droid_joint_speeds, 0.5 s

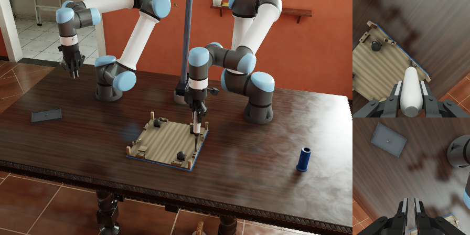R joints -35 -36 125 89 90 -95, 338 -450 276, 0 0 -100, -87 50 0, 11. L joints 16 -2 112 110 91 -33, 458 169 212, 0 1 -100, 75 66 1, 29. Camera 1724 401 1075, -80 -20 -56, -25 97 1

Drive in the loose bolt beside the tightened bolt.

[0.00, 0.00, 0.00, 0.00, 0.00, 0.00, 0.87, 0.00, 0.00, 0.00, 0.00, 0.00, 0.00, 0.77]
